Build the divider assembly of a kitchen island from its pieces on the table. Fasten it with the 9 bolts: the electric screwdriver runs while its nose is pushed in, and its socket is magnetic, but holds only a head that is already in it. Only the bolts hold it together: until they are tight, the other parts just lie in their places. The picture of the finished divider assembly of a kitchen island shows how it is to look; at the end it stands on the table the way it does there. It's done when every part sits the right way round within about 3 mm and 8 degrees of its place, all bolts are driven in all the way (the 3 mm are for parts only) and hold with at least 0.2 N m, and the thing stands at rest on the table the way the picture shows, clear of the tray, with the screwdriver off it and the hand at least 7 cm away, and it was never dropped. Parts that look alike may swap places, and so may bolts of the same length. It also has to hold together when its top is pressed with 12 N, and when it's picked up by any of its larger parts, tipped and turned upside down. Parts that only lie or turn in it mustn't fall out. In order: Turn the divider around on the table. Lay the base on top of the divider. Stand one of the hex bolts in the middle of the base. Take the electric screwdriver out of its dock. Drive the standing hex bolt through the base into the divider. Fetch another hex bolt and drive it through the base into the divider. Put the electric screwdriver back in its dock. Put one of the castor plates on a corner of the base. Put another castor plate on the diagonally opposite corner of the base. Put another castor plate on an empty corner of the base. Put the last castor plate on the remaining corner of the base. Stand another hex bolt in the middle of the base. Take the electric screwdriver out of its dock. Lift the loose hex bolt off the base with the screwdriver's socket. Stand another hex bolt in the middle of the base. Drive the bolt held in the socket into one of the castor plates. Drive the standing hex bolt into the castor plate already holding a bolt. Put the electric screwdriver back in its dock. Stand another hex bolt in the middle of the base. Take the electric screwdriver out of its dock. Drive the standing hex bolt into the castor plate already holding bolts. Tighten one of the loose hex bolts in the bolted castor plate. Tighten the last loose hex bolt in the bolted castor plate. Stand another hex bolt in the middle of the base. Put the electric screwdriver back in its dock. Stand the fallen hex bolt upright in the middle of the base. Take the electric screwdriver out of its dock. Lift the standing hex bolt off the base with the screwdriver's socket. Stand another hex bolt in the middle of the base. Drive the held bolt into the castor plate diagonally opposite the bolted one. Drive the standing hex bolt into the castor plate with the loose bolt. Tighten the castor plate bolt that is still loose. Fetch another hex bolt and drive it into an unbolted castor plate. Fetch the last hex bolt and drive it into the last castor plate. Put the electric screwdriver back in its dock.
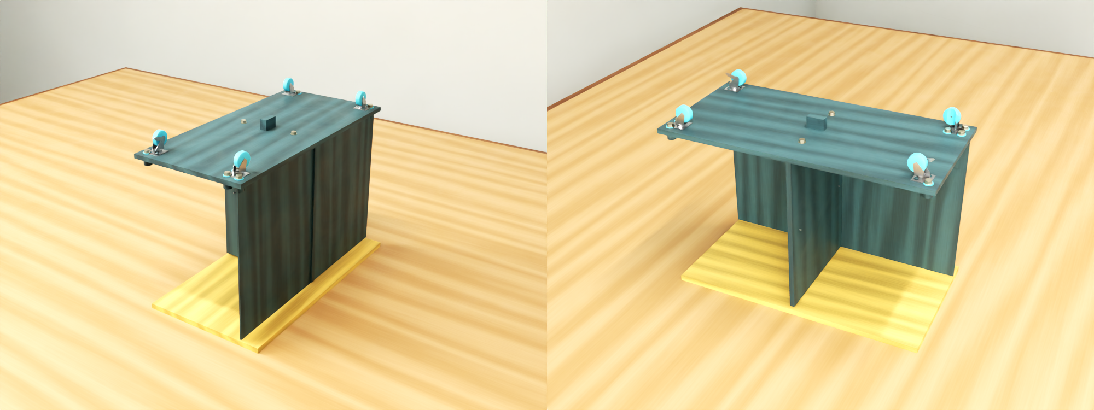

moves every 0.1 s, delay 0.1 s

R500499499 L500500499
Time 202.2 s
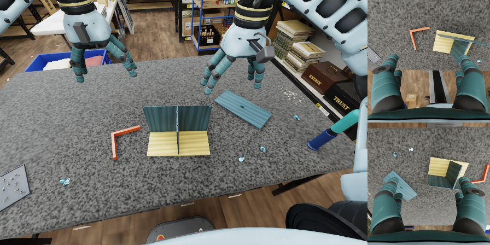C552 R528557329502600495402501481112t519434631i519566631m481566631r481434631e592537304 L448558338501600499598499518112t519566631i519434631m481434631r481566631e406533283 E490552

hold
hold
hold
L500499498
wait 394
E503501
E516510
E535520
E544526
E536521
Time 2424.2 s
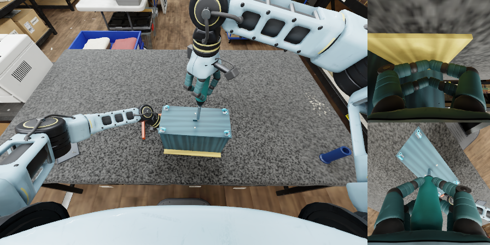C558 R511581330507600498429503429011t519486629i519513629m481508628r481492628e581538302 L495666336568574497506499600000t519506608i519495608m481494608r481506608e412583290 E500558

Ri506463470m508475484r508525484
Ri506463470m508476484r508525484
Ri506463470m508476484r508525484
Ri506463470m508476484r508525484
Ri506463470m508476484r508525484
Ri506463470m508476484r508525484
Ri506463470m508476484r508525484
Ri506463470m508476484r508525484
Ri506463470m508476484r508525484
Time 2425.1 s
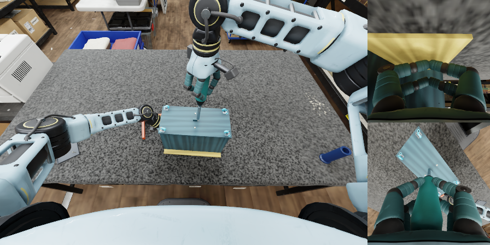C558 R511581330507600498429503429011t519486629i519513629m481508628r481492628e581538302 L496666336568574497506499600000t519506608i519495608m481494608r481506608e412583290 E500558

Ri506463470m508476484r508525484
Ri506463470m508476484r508525484
Ri506463470m508476484r508525484
Ri506463470m508476484r508525484
Ri506463470m508476484r508525484
R500498498i506463470m508476484r508525484
R500497498i506463470m508476484r508525484
Ri506463470m508476484r508525484
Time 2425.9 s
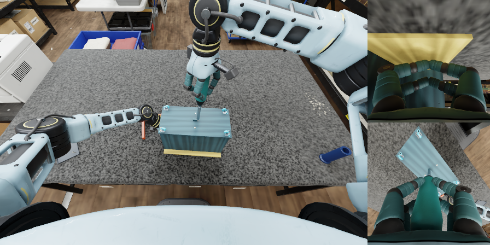C558 R511581330507600498429503429011t519486629i519513629m481508628r481492628e581538302 L495666336568574497506499600000t519506608i519495608m481494608r481506608e412583290 E500558

R501497498i506463470m508476484r508525484
Ri506463470m508476484r508525484
R501498499i506463470m508476484r508525484
Ri506463470m508476484r508525484
Ri506463470m508476484r508525484
Ri506463470m508476484r508525484
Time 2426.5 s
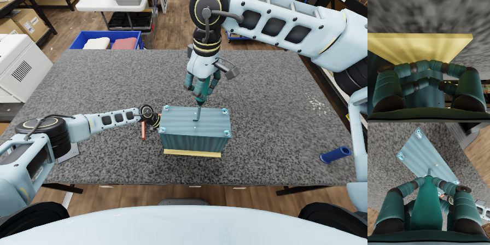C558 R511580330507600498429503429011t519486629i519513629m481508628r481492628e581538302 L495666336568574497506499600000t519506608i519495608m481494608r481506608e412583290 E500558

Ri506463470m508476484r508525484
Ri506463470m508476484r508525484
Ri506463470m508476484r508525484
Ri506463470m508476484r508525484
Ri506463470m508476484r508525484
Ri506463470m508476484r508525484
Ri506463470m508476484r508525484
Ri506463470m508476484r508525484
Ri506463470m508476484r508525484
Ri506463470m508476484r508525484
Ri506463470m508476484r508525484
Ri506463470m508476484r508525484
Ri506463470m508476484r508525484
Ri506463470m508476484r508525484
Ri506463470m508476484r508525484
Ri506463470m508476484r508525484
Ri506463470m508476484r508525484
Ri506463470m508476484r508525484
Ri506463470m508476484r508525484
Ri506463470m508476484r508525484
Ri506463470m508476484r508525484
Ri506463470m508476484r508525484
Ri506463470m508476484r508525484
Ri506462470m508476484r508525484
Ri506462470m508476484r508525484
Ri506463470m508476484r508525484
Ri506463470m508476484r508525484
R501498499i507463470m508476484r508525484
Ri507462470m508476484r508525484
Ri507462470m508476484r508525484
Ri507462470m508476484r508525484
Ri507462470m508476484r508525484
Ri507462470m508476484r508525484
Ri507462470m508476484r508525484
Ri507462470m508476484r508525484
Ri507462470m508476484r508525484
Ri507462470m508476484r508525484
Ri507462470m508476484r508525484
Ri507462470m508476484r508525484
Ri507462470m508476484r508525484
Ri507462470m508476484r508525484
Ri507462470m508476484r508525484
R500499498i507462470m508476484r508525484
Ri507462470m508476484r508525484
Ri507462470m508476484r508525484
R500500498i507462470m508476484r508525484
Ri507462470m508476484r508525484
R501500499i507462470m508476484r508525484
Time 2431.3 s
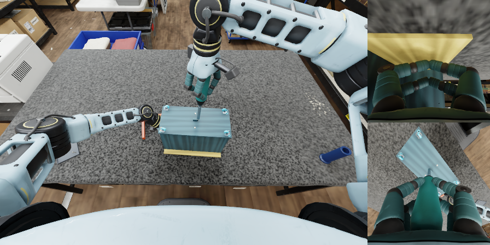C558 R511581330507600498429503429011t519486629i519513629m481508628r481492628e581538302 L495666336568574497506499600000t519506608i519495608m481494608r481506608e412583290 E500558

Ri507462470m508476484r508525484
Ri507462470m508476484r508525484
Ri507462470m508476484r508525484
Ri507462470m508476484r508525484
Ri507462470m508476484r508525484
Ri507462470m508476484r508525484
R500499498i507462470m508476484r508525484
Ri507462470m508476484r508525484
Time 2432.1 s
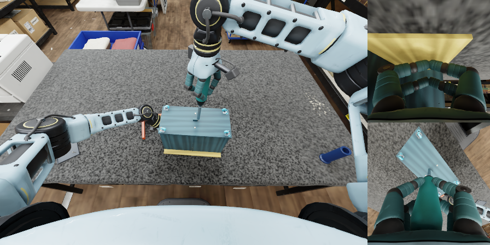C558 R512581330507600497429503429011t519486629i519513629m481508628r481492628e581538302 L496666336568574497506499600000t519506608i519495608m481494608r481506608e412583290 E500558

Ri507462470m508476484r508525484
Ri507462470m508476484r508525484
Ri507462470m508476484r508525484
Ri507462470m508476484r508525484
Ri507462470m508476484r508525484
Ri507462469m508476484r508525484
R500499499i507462469m508476484r508525484
R499499499i507462469m508476484r508525484
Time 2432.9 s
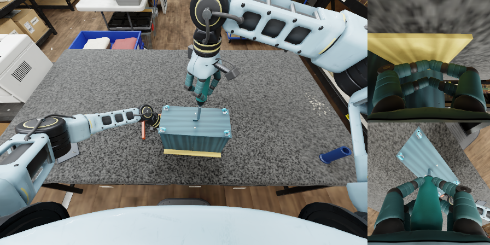C558 R512581330507600498429503429011t519486629i519513629m481508628r481492628e581538302 L496666336568574497506499600000t519506608i519495608m481494608r481506608e412583290 E500558

Ri507462470m508476485r508525485
R498500499i507462470m508476485r508525485
Ri507462469m508476484r508525484
Ri507462469m508476484r508525484
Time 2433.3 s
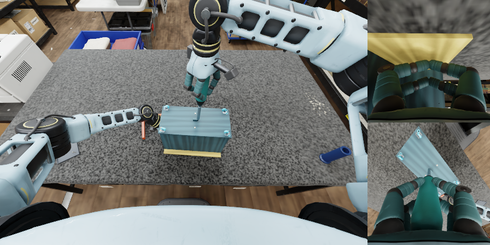C558 R511581330507600498429503429011t519486629i519513629m481508628r481492628e581538302 L495666336568574497506499600000t519506608i519495608m481494608r481506608e412583290 E500558

R499501499i507462469m508476484r508525484
R499502499i507462469m508476484r508525484
R499503499i507462469m508476484r508525484
R500504498i507462470m508476484r508525484
R500505498i507463470m508476485r508525484
